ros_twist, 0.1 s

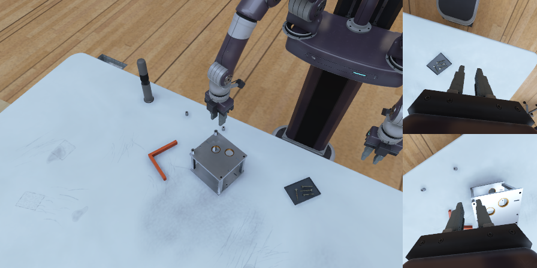R 475 -310 955, 0 1 -100, 29 96 1, 30. L 381 208 969, 0 0 -100, -7 100 0, 27. Base. Camera 1125 -5 1863, -50 -29 -81, -50 87 0

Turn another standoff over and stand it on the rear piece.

right_twist: {linear: {x: -0.149, y: -0.039, z: -0.014}, angular: {x: -0.01, y: -0.03, z: -0.25}}
right_gripper: {position: 0.029}
left_twist: {linear: {x: 0.000, y: 0.000, z: 0.000}, angular: {x: 0.00, y: 0.00, z: 0.00}}
left_gripper: {position: 0.027}
cmd_vel: {linear: {x: 0.000, y: 0.000}, angular: {z: 0.00}}
